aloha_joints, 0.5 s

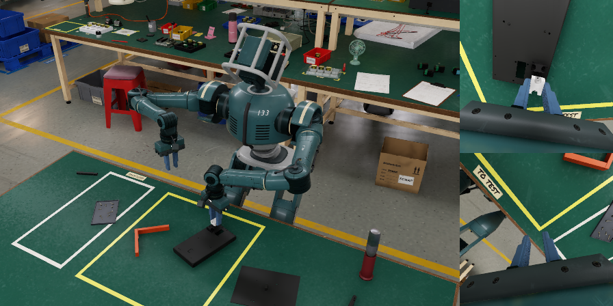R joints 88 69 -81 135 -85 96 0, 319 -249 172, 0 0 -100, 91 -42 0, 24. L joints 83 17 -98 98 -98 81 65, 407 8 55, -1 0 -100, -31 -95 0, 24. Torso joints 336. Base. Camera 1548 721 1202, -74 -42 -53, -49 87 -1
[1.452, 0.293, -1.709, 1.716, -1.706, 1.415, 1.128, 0.22, 1.530, 1.212, -1.408, 2.350, -1.491, 1.671, 0.002, 0.22, 0.336, 0.000, 0.000, 0.000]

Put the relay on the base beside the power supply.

[1.438, 0.291, -1.718, 1.708, -1.720, 1.404, 1.135, 0.00, 1.530, 1.212, -1.408, 2.350, -1.491, 1.671, 0.002, 0.22, 0.336, 0.000, 0.000, 0.000]
